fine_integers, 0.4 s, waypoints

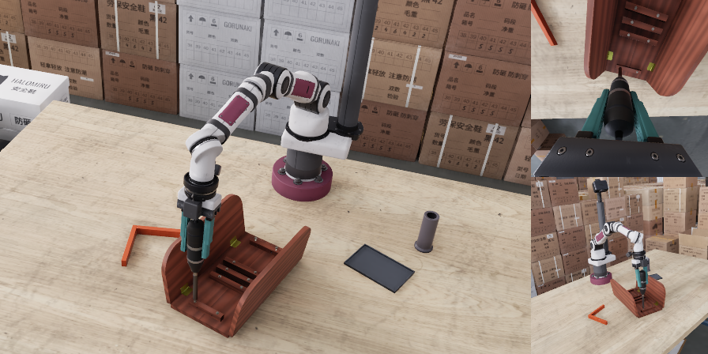R 555 -128 189, 12 -2 -99, 14 99 -1, 37. Camera 1606 226 1195, -79 -16 -59, -25 97 7
55457,-12758,18941,2072,30092,-209,3711

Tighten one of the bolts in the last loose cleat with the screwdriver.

55458,-12721,18577,2036,30024,-87,2759
